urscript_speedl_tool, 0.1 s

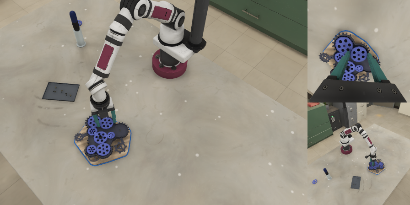R -192 973 574, 0 100 1, 96 0 27, 55. Camera 1024, 0 82 57, 100 0 0

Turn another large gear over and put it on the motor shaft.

speedl(in_tool([0.004, 0.006, 0.000, 0.00, 0.00, 0.00]), a=5)
rq_move(91)
